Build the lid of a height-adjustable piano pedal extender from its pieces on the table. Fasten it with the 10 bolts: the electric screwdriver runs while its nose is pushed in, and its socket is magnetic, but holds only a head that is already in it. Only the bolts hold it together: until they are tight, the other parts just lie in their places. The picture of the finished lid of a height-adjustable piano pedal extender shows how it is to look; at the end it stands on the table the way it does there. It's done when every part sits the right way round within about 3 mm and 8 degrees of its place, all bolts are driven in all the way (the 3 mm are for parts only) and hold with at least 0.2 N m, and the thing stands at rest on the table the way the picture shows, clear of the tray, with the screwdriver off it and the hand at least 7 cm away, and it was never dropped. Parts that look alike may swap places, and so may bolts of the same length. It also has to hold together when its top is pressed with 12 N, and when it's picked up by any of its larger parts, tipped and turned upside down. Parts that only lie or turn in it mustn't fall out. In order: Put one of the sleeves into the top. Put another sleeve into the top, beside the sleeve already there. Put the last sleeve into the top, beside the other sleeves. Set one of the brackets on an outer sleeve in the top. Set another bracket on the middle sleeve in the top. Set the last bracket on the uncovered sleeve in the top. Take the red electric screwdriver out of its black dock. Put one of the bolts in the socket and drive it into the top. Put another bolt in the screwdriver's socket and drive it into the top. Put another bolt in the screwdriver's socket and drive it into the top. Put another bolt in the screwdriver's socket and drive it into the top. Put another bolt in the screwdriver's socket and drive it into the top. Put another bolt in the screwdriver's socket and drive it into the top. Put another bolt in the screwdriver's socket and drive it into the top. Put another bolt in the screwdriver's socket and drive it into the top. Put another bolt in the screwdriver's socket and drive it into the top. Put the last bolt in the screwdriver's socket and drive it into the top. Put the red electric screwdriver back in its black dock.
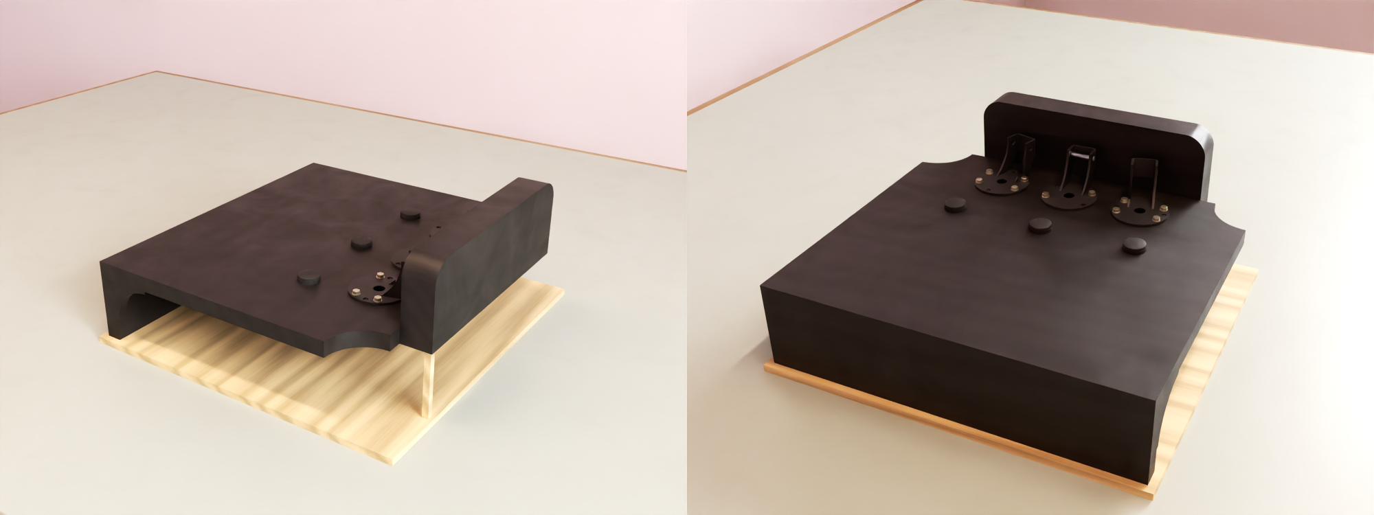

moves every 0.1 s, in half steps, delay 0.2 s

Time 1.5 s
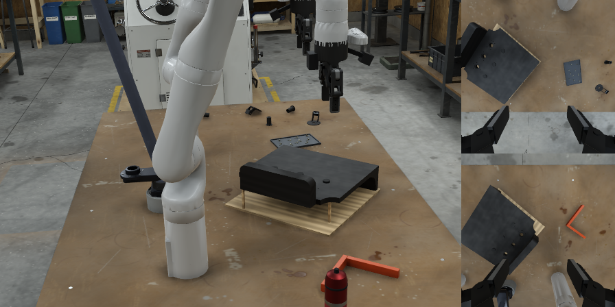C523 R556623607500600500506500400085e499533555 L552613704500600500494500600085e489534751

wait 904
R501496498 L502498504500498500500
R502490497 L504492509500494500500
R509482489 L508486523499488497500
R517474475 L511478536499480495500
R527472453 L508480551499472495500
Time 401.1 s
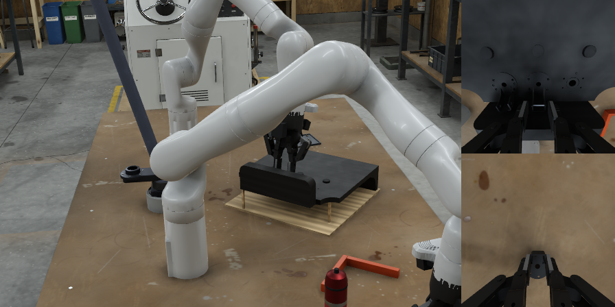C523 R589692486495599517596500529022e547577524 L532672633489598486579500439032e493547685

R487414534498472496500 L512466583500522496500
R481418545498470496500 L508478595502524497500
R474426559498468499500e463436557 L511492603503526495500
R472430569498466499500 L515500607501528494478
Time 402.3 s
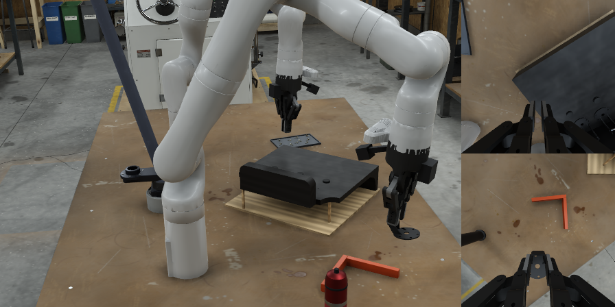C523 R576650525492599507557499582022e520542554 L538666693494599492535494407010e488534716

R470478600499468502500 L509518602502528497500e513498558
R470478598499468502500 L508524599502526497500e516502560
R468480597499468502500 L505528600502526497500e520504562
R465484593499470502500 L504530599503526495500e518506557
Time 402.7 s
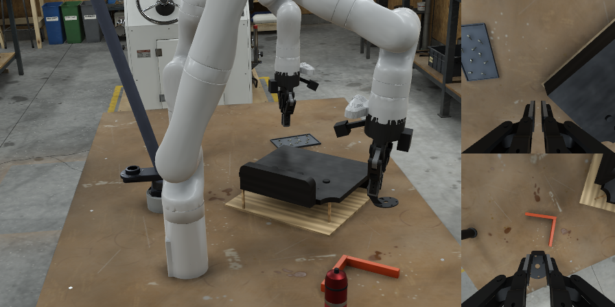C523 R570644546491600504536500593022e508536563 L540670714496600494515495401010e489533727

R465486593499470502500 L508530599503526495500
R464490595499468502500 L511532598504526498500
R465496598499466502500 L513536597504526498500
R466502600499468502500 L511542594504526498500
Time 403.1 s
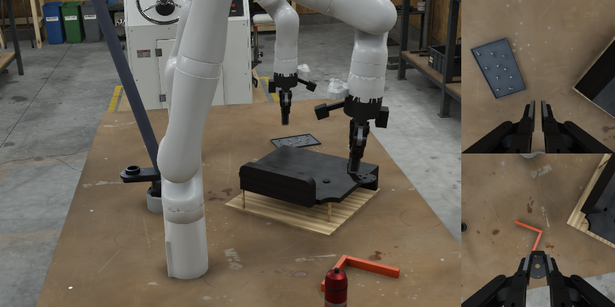C523 R562641566490599501513501599022e499532568 L541676735498600496495496400010e494534739

R468506601499468502500 L508546587505526496500
R466510600501468503500 L504552574502522497500
R468514597501468503500 L502552554502518497500
R469522595501468503500 L501546531504512498500
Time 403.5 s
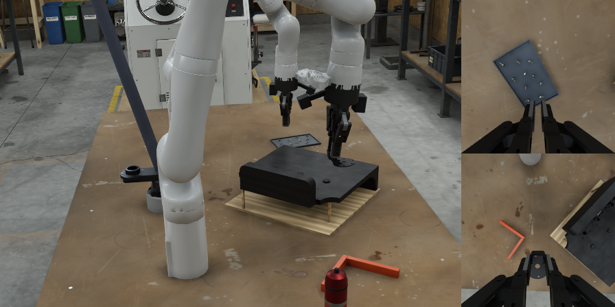C523 R555642588489599497489502599022e494531572 L543685755499600499475499403010e501538749

R470532589500466504500 L501534514
R473544584500466504500 L501524503
R476554574501468503500 L501516498
R478566566501468503500 L501508498500500500500
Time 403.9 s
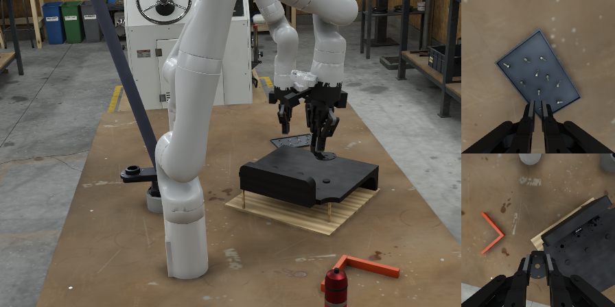C523 R549647608487599493465502593022e497532577 L544695761500600500468500405010e509543756

R482574552501470503500 L500502500
R486576536501476503500
R493566521502482501500
R497552510502488501500 L500500500
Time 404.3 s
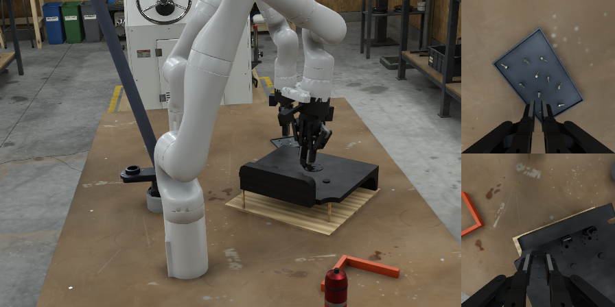C523 R545662621486599490444501583022e507536585 L544696761500600500468500405010e511545757

R500534504502494501500
R498522499
R500512500
R502506501
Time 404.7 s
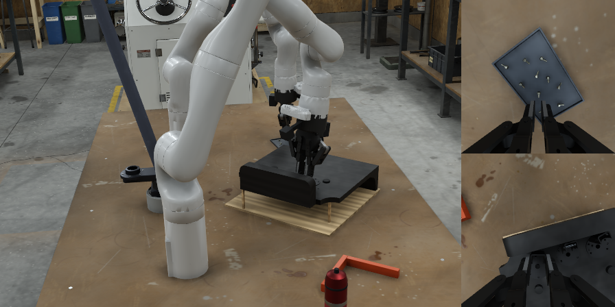C523 R544672623486598489438500578022e514540590 L544696761500600500468500405010e511545757

R502502501
R502500501
hold
hold
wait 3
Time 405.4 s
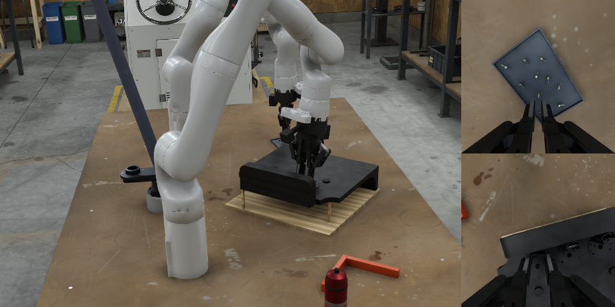C523 R544673623486598489438500579022e515541591 L544696761500600500468500405010e511545757

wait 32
R500502500
R500502500500498500500
R500504500501498503500
R500506500
R501508498501500503500
R500506500501498503500
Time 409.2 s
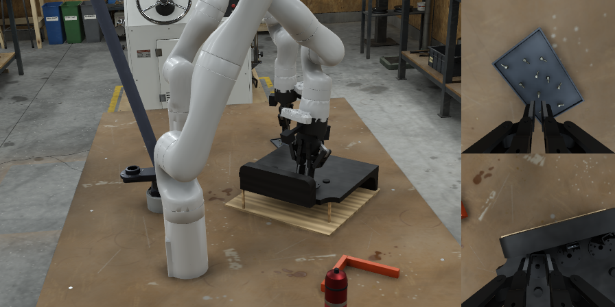C523 R544674623485598490437499578022e515541591 L544696761500600500468500405010e511545757

R500504500
R499504502
hold
R499502502
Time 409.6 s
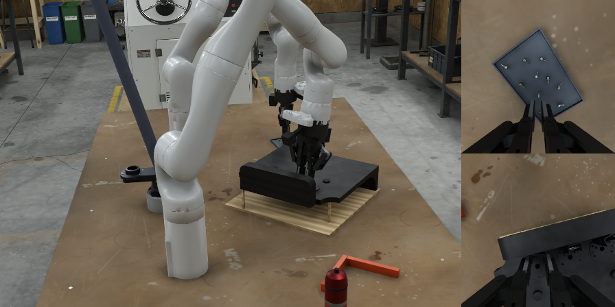C523 R544675623484598490437498577022e517542591 L544696761500600500468500405010e511545757

R502502501
R503504499
R501504498
hold
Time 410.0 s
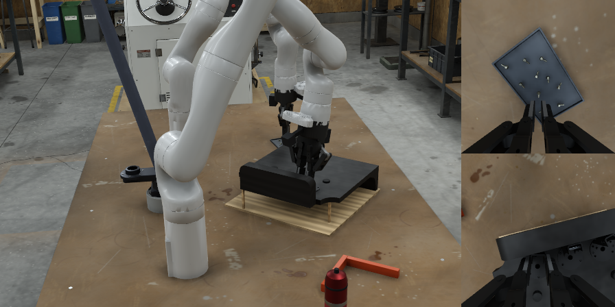C523 R544676623484598490437498577022e517542591 L544696761500600500468500405010e511545757

hold
R501504498500500500514
R501504498500500500510
hold
R498500499
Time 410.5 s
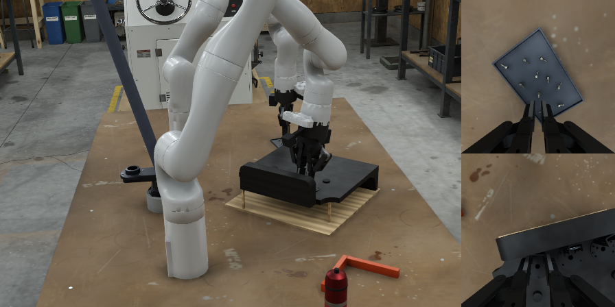C523 R544676623484598490437497577022e518542591 L544696761500600500468500405010e511545757

hold
hold
hold
hold
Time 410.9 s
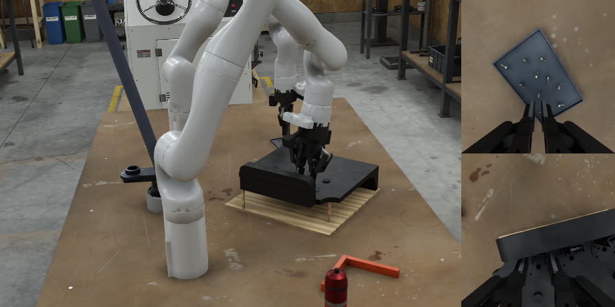C523 R544677623484598490437497577032e518542591 L544696761500600500468500405010e511545757

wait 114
R500498500
R502492501
R504480500
R507464495499500502500
R511450485498500503500
R513440466495498504500
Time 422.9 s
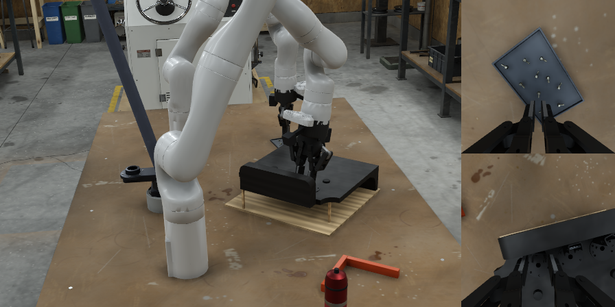C523 R544675623484598490437497577032e517542591 L544696761500600500468500405010e511545757

R516438444495498504500
R514446423494498506500
R511458407492498507500
R510466398492498507500
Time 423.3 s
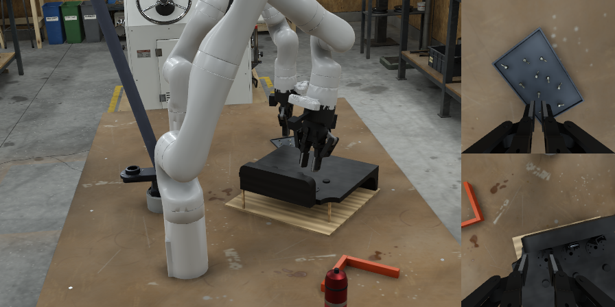C523 R547663616482598488436498577032e512538585 L544696761500600500468500405010e511545757

R511470396493496508538
R508468397493496508500
R504468396492498507500
R504470396493498505500
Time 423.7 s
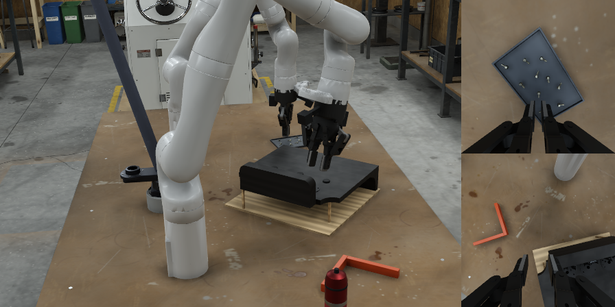C523 R549654595478596483434498575032e508536577 L544696761500600500469500405010e511545757

R502476395493498505500
R503476398492498507500
R505478399492496507500
R509480395492496507500
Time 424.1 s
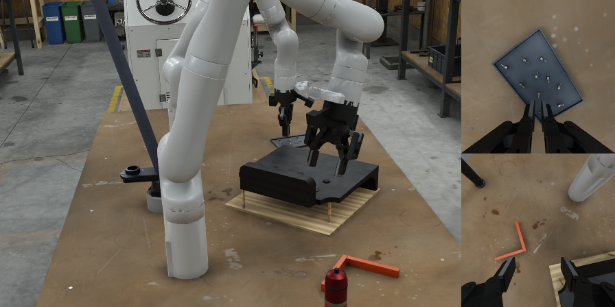C523 R550648573474594478433499574070e504534571 L544696761500600500468500405010e511545757

R510480390492498507500
R511482391492498507500
R508486394493496505500
R501488393493496505500
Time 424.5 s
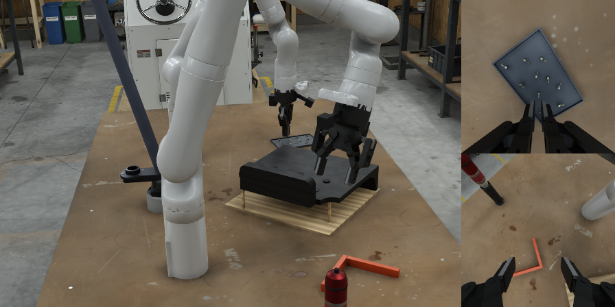C523 R551643550470591472431500573070e505534567 L544696761500600500468500405010e511545757

R497490388492498507500
R499492389492498507500
R501494393493496505500
R502496395493496505500
